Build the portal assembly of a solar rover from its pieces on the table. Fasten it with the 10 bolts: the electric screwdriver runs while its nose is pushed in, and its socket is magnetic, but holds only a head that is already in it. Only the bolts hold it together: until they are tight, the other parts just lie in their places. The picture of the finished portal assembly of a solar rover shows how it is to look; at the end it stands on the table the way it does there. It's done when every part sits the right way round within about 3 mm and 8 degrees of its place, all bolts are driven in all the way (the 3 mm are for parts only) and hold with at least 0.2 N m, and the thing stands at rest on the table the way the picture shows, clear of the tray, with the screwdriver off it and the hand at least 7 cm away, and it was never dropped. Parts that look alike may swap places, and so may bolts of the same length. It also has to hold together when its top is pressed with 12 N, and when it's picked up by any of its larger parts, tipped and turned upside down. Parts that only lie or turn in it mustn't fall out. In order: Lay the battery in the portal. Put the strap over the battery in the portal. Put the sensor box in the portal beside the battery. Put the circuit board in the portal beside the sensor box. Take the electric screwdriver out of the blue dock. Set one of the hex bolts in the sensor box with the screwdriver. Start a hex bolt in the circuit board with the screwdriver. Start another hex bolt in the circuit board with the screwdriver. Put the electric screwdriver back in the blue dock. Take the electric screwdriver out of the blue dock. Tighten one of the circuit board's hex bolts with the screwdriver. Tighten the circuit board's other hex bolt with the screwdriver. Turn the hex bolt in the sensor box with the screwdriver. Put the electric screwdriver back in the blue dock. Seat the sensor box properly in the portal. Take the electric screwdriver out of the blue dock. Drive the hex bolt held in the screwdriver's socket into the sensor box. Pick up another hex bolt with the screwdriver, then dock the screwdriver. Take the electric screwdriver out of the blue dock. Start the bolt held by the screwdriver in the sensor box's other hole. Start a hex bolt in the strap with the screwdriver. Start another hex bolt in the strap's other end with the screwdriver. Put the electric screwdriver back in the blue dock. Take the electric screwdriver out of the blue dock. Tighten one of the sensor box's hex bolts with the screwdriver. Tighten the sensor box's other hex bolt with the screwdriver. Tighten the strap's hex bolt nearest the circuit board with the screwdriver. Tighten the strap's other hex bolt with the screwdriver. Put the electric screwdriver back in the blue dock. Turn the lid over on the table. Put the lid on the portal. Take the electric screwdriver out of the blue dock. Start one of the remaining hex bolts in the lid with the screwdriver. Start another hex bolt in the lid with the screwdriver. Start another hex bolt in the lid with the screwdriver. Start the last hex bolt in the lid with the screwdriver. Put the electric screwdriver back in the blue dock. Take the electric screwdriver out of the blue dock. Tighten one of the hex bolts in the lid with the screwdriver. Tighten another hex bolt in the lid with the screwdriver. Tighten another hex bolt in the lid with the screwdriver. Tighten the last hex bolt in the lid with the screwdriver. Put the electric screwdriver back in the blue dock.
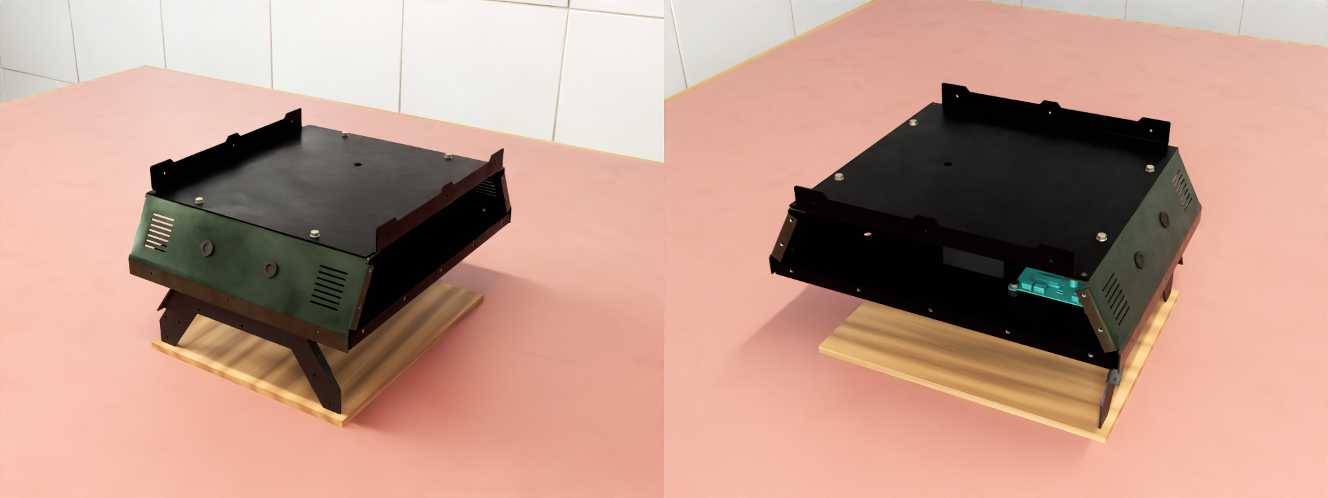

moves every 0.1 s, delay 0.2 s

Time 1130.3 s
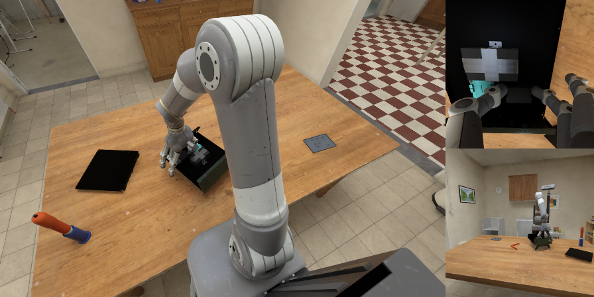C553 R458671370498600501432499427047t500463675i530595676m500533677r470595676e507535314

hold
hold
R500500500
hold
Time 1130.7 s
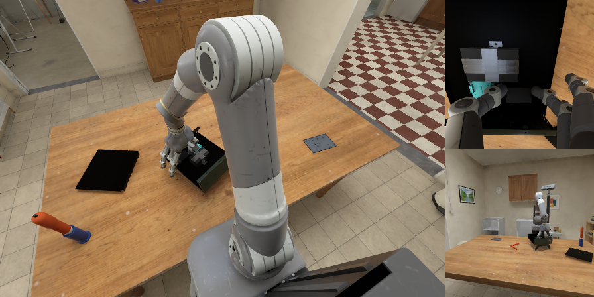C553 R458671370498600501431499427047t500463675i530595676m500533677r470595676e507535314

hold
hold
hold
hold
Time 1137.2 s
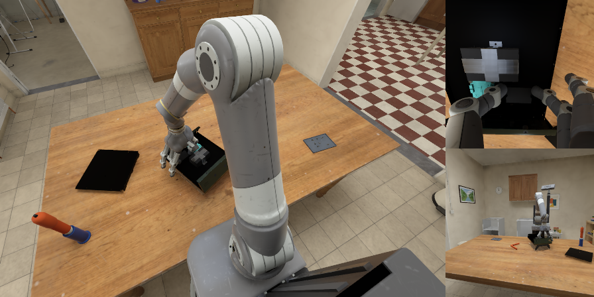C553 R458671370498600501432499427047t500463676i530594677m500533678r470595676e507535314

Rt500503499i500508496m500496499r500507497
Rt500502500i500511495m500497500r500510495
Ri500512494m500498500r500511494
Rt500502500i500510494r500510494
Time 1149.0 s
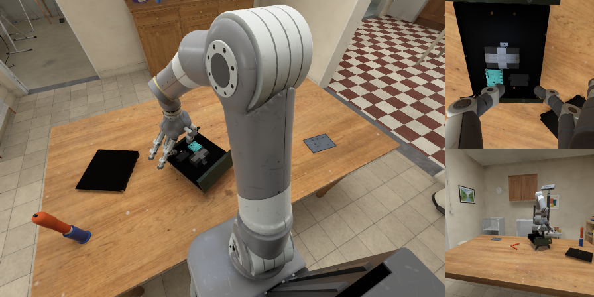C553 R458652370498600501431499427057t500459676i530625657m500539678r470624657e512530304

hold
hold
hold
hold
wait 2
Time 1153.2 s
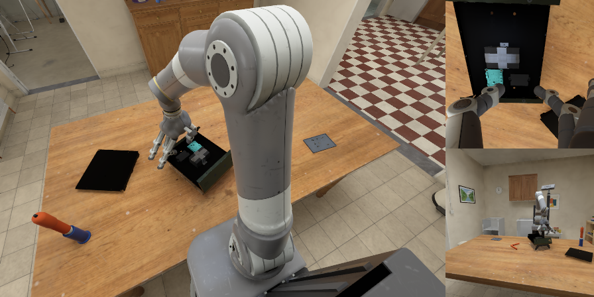C553 R458652370498600501431499427057t500459676i530625657m500539678r470624657e512530304

hold
hold
hold
hold
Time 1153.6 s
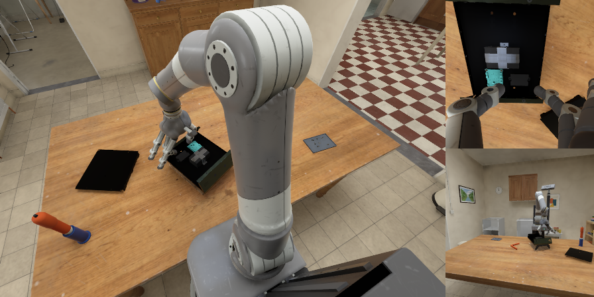C553 R458652370498600501431499427057t500459676i530625657m500539678r470624657e512530304

hold
hold
hold
hold
hold
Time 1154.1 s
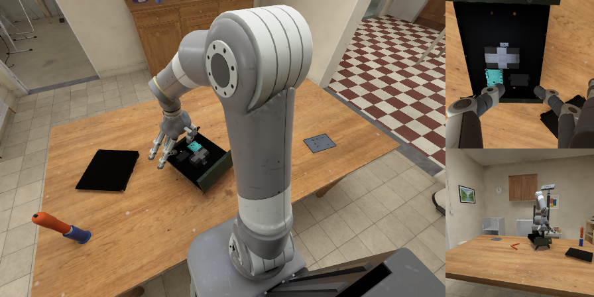C553 R458652370498600501431499427057t500459676i530625657m500539678r470624657e512530304

hold
hold
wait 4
Rm500501500
Rt500491503i500495505m500509502r500495504
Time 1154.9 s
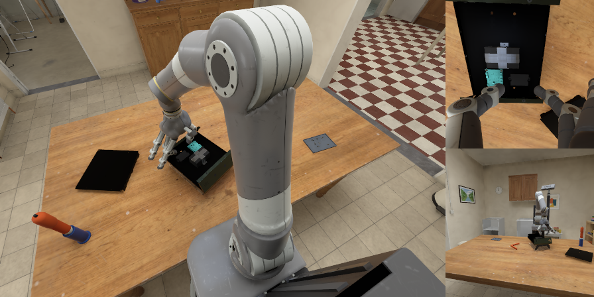C553 R458652370498600501431499427057t500459676i530625657m500539678r470624657e512530304

Rt500474505i500484512m500526504r500484512
Rt500459502i500475517m500535502r500474517
Rt500461498i500475515m500534499r500473516
Rt500472495i500481510m500527496r500481510
hold
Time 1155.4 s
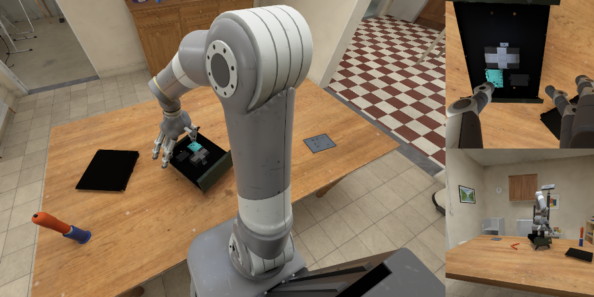C553 R458652370498600501431499427117t500429681i530605671m500569682r470604671e512530304

Rt500492497
Rt500496498r500499500
hold
hold
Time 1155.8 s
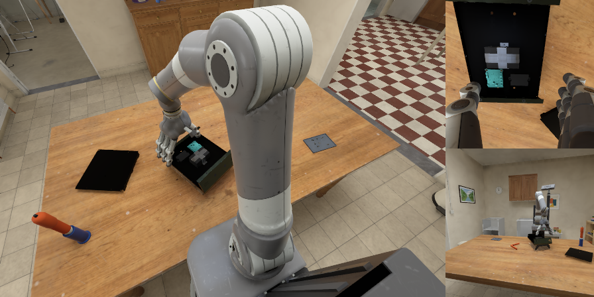C553 R458652370498600501431499427152t500409677i530591678m500589679r470591678e512530304

Rt500499500
hold
hold
hold
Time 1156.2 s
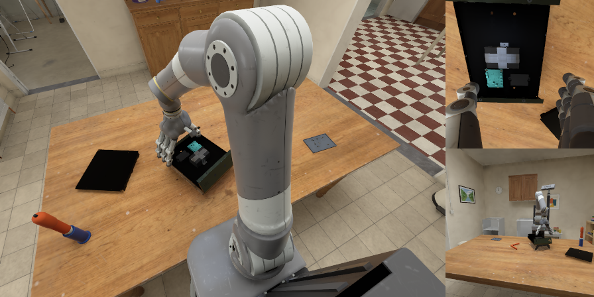C553 R458652370498600501432499427152t500407676i530591678m500590679r470591678e512530304

hold
hold
hold
hold
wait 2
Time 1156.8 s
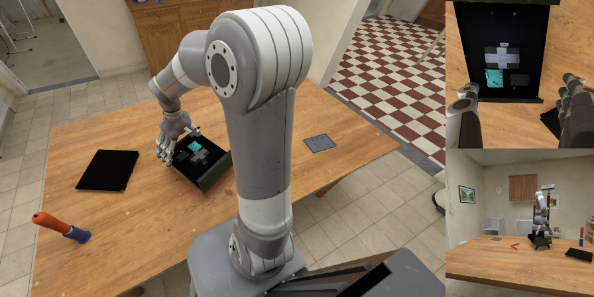C553 R458652370498600501431499427152t500407676i530591678m500590679r470591678e512530304

hold
hold
hold
hold
hold
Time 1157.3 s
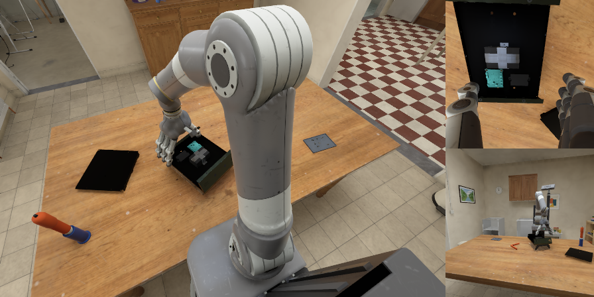C553 R458652370498600501431499427152t500407676i530591678m500590679r470591678e512530304

hold
hold
hold
hold
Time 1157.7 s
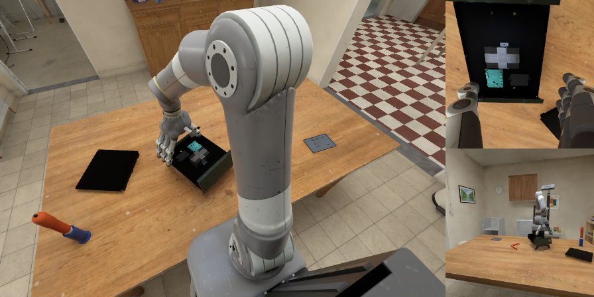C553 R458652370498600501431499427152t500407676i530591678m500590679r470591678e512530304

hold
hold
hold
hold
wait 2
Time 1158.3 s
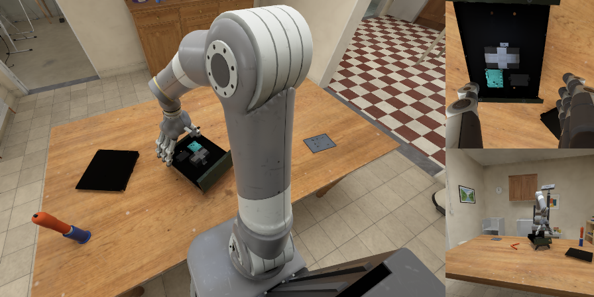C553 R458652370498600501431499427152t500407676i530591678m500590679r470591678e512530304

hold
hold
hold
hold
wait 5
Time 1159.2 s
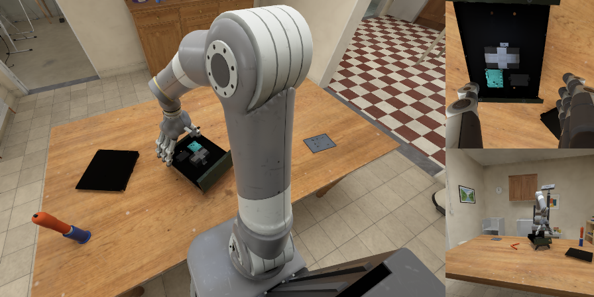C553 R458652370498600501431499427152t500407676i530591678m500590679r470591678e512530304

hold
hold
hold
hold
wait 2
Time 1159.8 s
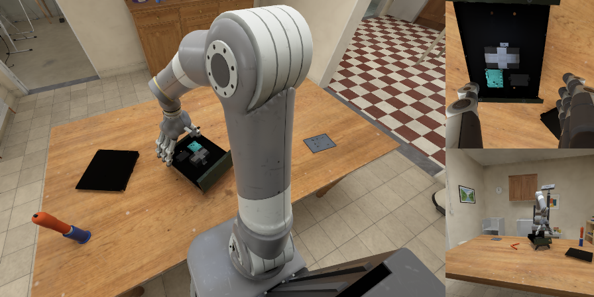C553 R458652370498600501431499427152t500407676i530591678m500590679r470591678e512530304

hold
hold
hold
hold
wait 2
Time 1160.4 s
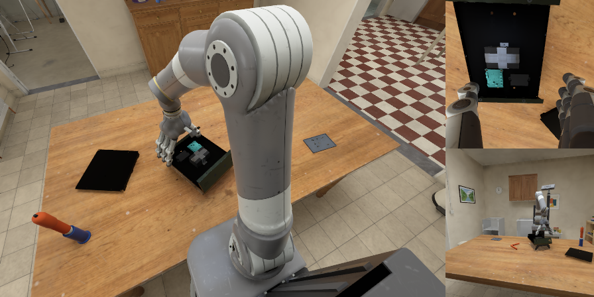C553 R458652370498600501431499427152t500407676i530591678m500590679r470591678e512530304

hold
hold
hold
hold
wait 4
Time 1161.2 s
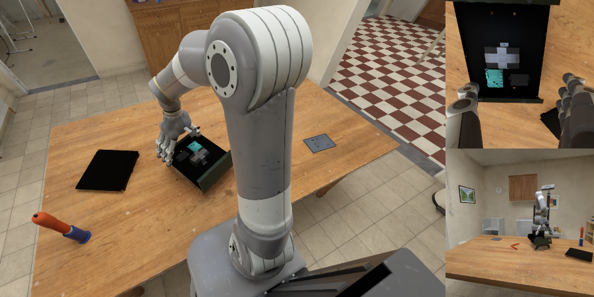C553 R458652370498600501431499427152t500407676i530591678m500590679r470591678e512530304

hold
hold
hold
hold
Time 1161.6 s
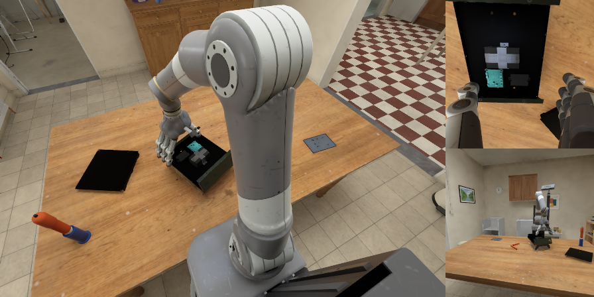C553 R458652370498600501431499427152t500407676i530591678m500590679r470591678e512530304

hold
hold
hold
hold
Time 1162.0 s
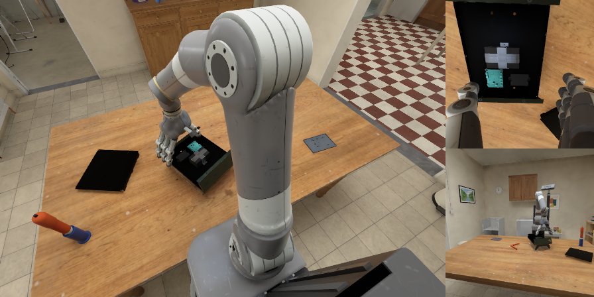C553 R458652370498600501431499427152t500407676i530591678m500590679r470591678e512530304

hold
hold
hold
hold
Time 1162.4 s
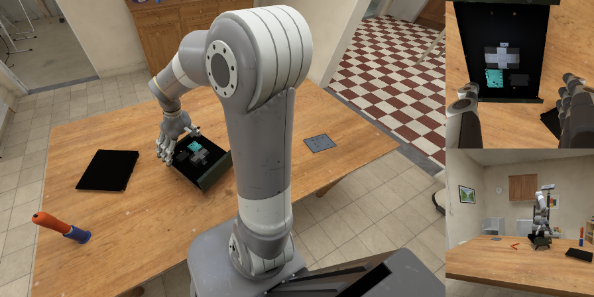C553 R458652370498600501431499427152t500407676i530591678m500590679r470591678e512530304

hold
hold
hold
hold
hold
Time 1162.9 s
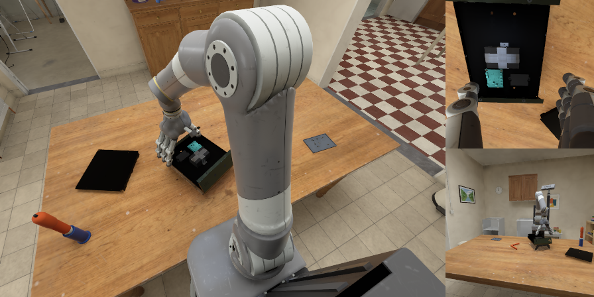C553 R458652370498600501431499427152t500407676i530591678m500590679r470591678e512530304

R498500499500501499500t500505500i500494500m500496499r500495500
R493500496498502498500
R486499491495504496500t500510500i500490500m500491500r500490500
R480499487493506493500t500510500i500489500m500488500r500488500
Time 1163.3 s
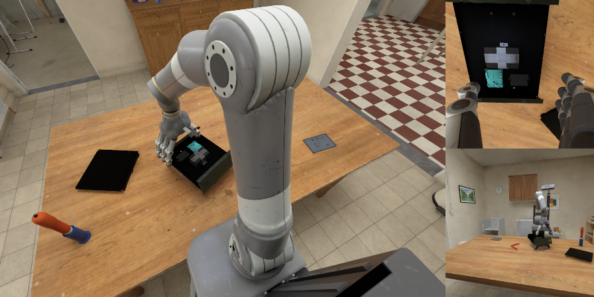C553 R458652370499600500431499428152t500410676i530587679m500587679r470587678e511530304

R474500484491507491500t500510500i500490500m500488500r500489500
R470502482489508490500t500508499i500490499m500489499r500489499
R468502482488508490500t500506499i500490499m500489499r500489499
R468502481488508490500t500506499i500490499m500488500r500488500
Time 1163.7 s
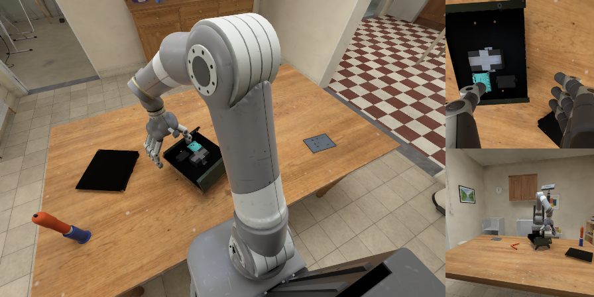C553 R448652363509599488424499435128t500422677i530574679m500573678r470573678e505533310

R470501481487509491500t500507499i500488500m500487500r500487500
R471500481487509492500t500509499i500487500m500487500r500487500
R471500482486509492500t500510500i500487500m500489500r500488500
R470500481486509492500t500510500i500495500m500495500r500495500
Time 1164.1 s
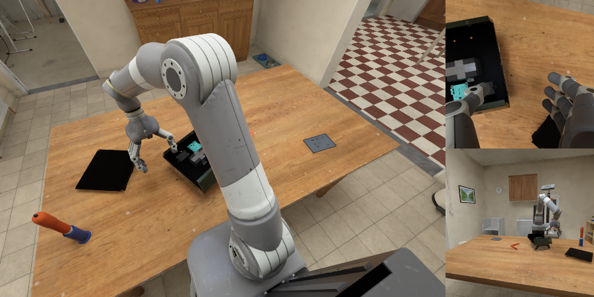C553 R434652355520592468416500446105t500429676i530560678m500558678r470558678e492543321

R470501480486508493500t500510500i500495500m500496500r500496500
R470501479485508493500t500511500m500498500
R469501480485509494500t500500501i500499500m500499500r500499500
R469500481485509495500t500499500i500499500m500499500r500499500
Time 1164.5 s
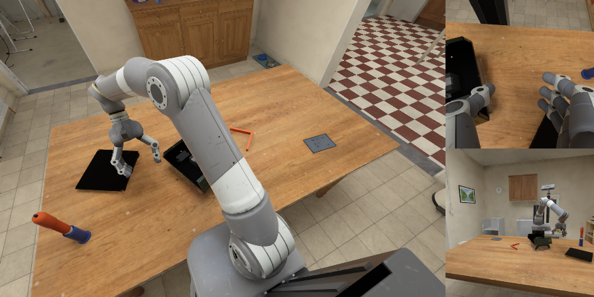C553 R421652345525581447410500457086t500441676i530551678m500550678r470550678e480556329

R470499480485509495500t500499500i500498500
R470501480485509495500
R469503481484509496500i500499500
R469503481484510497500
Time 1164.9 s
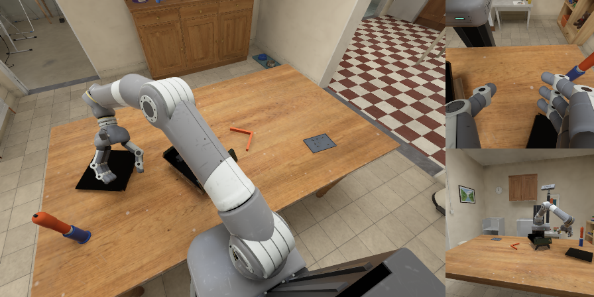C553 R407651336524564427405501470084t500442676i530549678m500549678r470549678e470570336

R469502481484510497500
R471501480484509498500
R471502480484509499500
R472501481484510499500
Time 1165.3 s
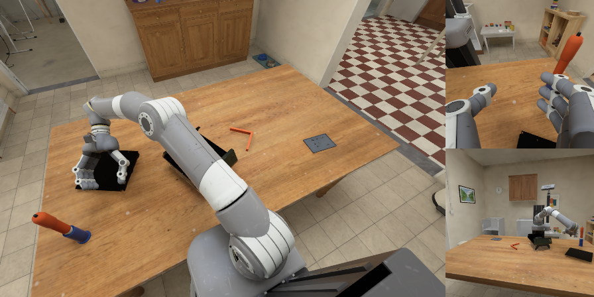C553 R393652327516544411401501483083t500442676i530548678m500549678r470549678e462586339

R472501482484510499500
R472501481484510500500
R473502480484510500500e490518496
R475503480485509500500
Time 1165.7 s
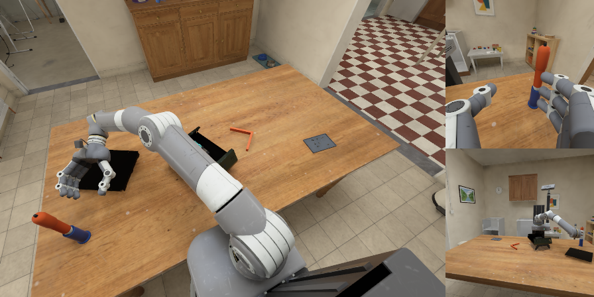C553 R380652318504521402400501496083t500442676i530548678m500549678r470548678e458599340

R478508481488508501500
R487517480493505501500
R494521480497503501500
R497515479
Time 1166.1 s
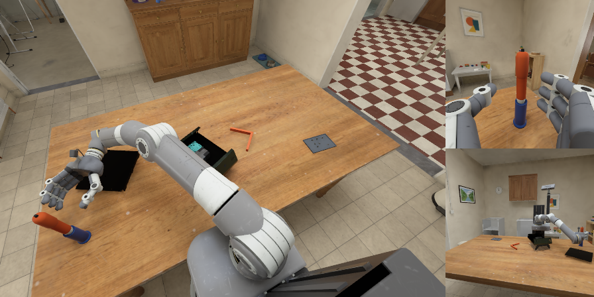C553 R370655309493501400400502507083t500442676i530548678m500549678r470548678e453608338

R498508480
R499502484
R500499489
hold
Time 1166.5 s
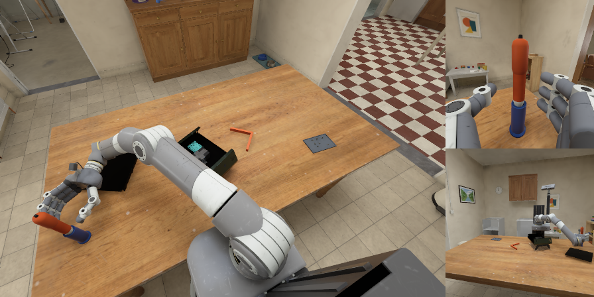C553 R368660300492499400400501508083t500442676i530548678m500549678r470548678e451609336

R501500498
hold
hold
hold
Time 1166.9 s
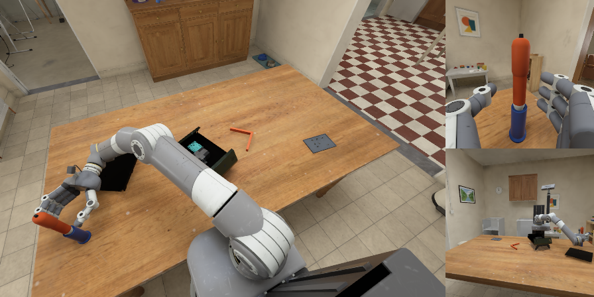C553 R368660298492499400400501508083t500442676i530548678m500549678r470548678e451607335

hold
hold
hold
hold
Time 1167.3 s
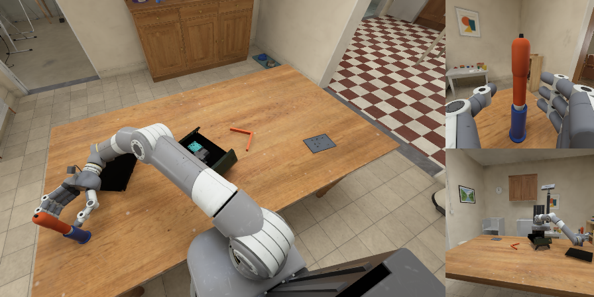C553 R368660298491499400400501509083t500442676i530548678m500549678r470548678e451607335

hold
hold
hold
hold
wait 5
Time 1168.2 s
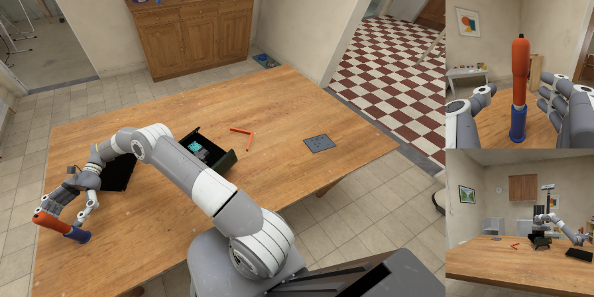C553 R368660298491499400400501508083t500442676i530548678m500549678r470548678e451607335

hold
R500500499i500499500m500497500r500497500
R499500496
R498500494500500501500m500498500r500498500
R499501493501500502500i500499500
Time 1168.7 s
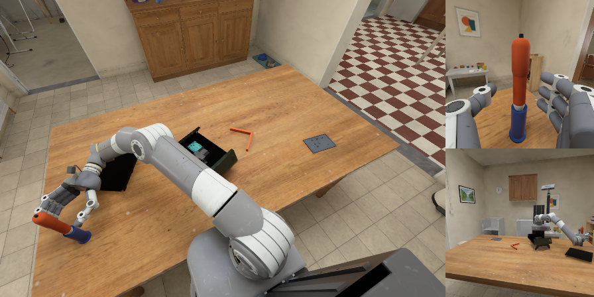C553 R368660297491499400400501509083t500442676i530548678m500548678r470548678e451606335

R500501494t500501500m500499500r500499500
hold
R500500499i500499500
hold
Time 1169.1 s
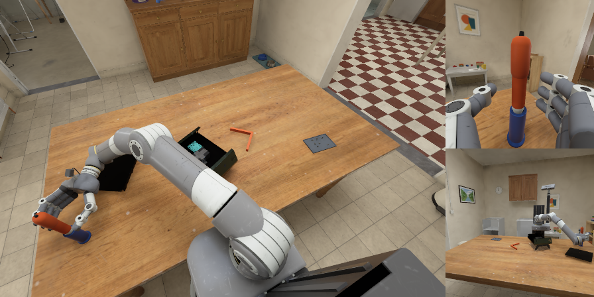C553 R368660295492500400400499508081t500442676i530547678m500546678r470546678e450605334

hold
Ri500499500r500499500
Rm500499500
Rt500501500
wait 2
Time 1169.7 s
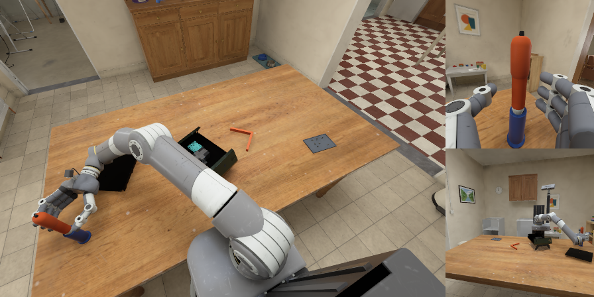C553 R368660294492500400400499508080t500443676i530546678m500546678r470545678e450605334

R501500499i500499500
hold
Rt500501500m500499500r500499500
hold
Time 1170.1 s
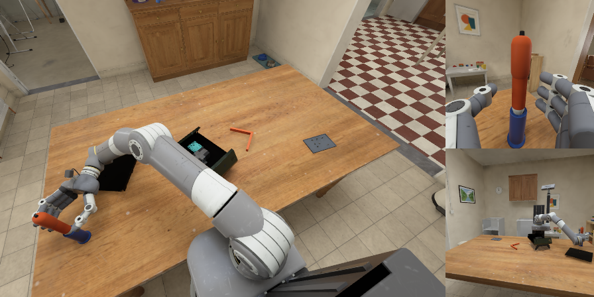C553 R368660294492500400400499508079t500443676i530546678m500545678r470545678e450605334

hold
hold
Rt500501500i500499500r500499500
hold
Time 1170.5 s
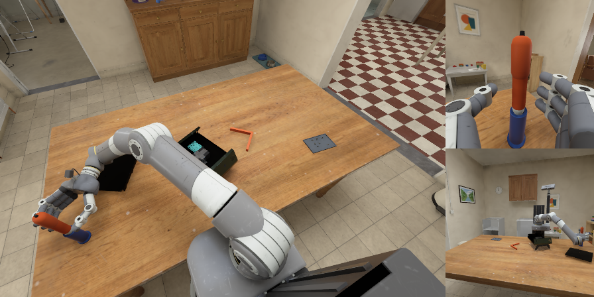C553 R368660294492500400400499508077t500444676i530546678m500544678r470544678e451605334

Rt500504500i500498500m500498500r500498500
Rt500512499i500493499m500493499r500493499
Rt500522497i500488498m500488498r500488498
Rt500527496i500485498m500485498r500485498
Rt500524495i500485498m500485498r500485498
Rt500519495i500485498m500485498r500486498
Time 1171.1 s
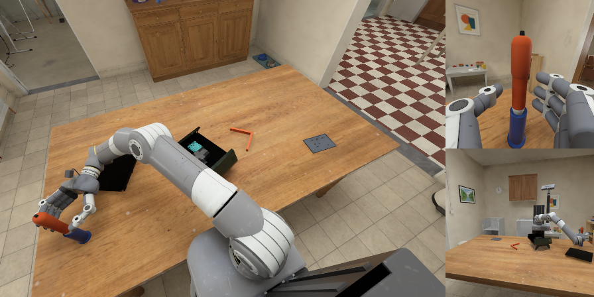C553 R368660294492500400400499508053t500459674i530536677m500536677r470535677e451605334

Rt500515496i500486498m500486498r500486498
Rt500512498i500488499m500488499r500488499
Rt500513497m500489499r500489499
Rt500515496i500490498m500489498r500488498
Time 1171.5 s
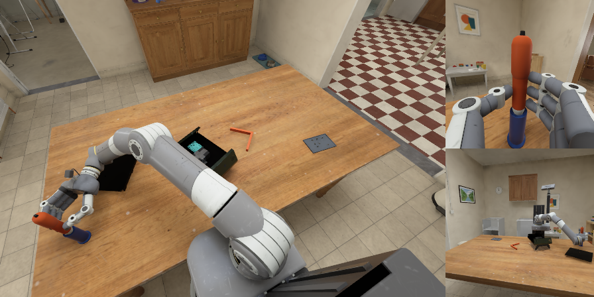C553 R368660294492500400400499508024t500475672i530523676m500522676r470522676e451605334

Rt500517494i500489497m500488497r500487497
Rt500518494i500488497m500487496
Rr500487496
hold
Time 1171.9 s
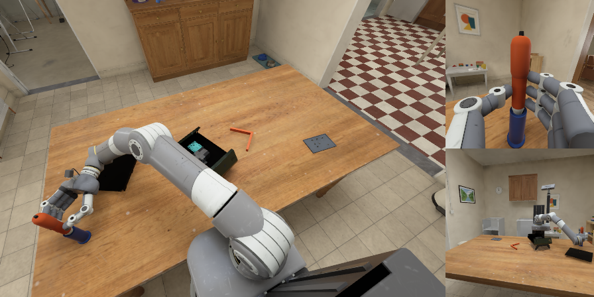C553 R368660294491500400400499509023t500475673i530522677m500521678r470521678e451605334

hold
hold
hold
hold
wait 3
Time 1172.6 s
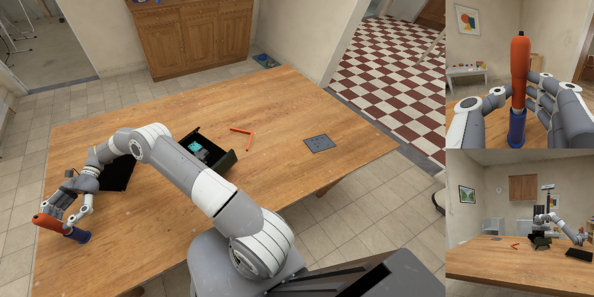C553 R368660294491500400400499509023t500475673i530521678m500521678r470521678e451605334

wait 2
Rt500513496i500492497m500491497r500491497
Rt500504499i500498499m500497499r500497499
Rt500499500i500501500m500501500r500501500
Rt500498500i500502500m500502500r500502500
Rt500497500i500503500m500503500r500503500
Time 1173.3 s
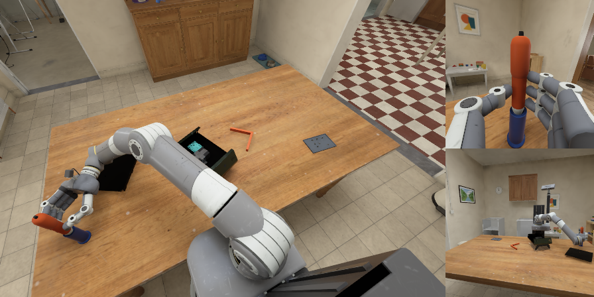C553 R368660294491500400400499509024t500474674i530522678m500522678r470522678e451605334

Rt500495500i500505500m500505500r500505500
Rt500485501i500516500m500516500r500517500
Rt500485502i500516500m500516500r500517500
Rt500489502m500512500r500512500
